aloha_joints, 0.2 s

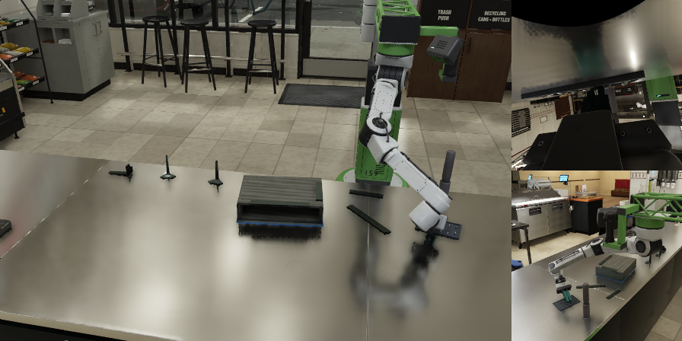R joints 16 75 -109 62 140 -91 62, 748 180 21, -78 34 -53, -41 -91 0, 6. Torso joints 384. Base. Camera 2297 -166 965, -87 -18 -45, -20 98 -1
[0.277, 1.318, -1.896, 1.088, 2.439, -1.585, 1.084, 0.06, 0.384, 0.000, 0.000, 0.000]

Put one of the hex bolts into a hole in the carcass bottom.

[0.281, 1.319, -1.896, 1.095, 2.439, -1.582, 1.086, 0.00, 0.384, 0.000, 0.000, 0.000]
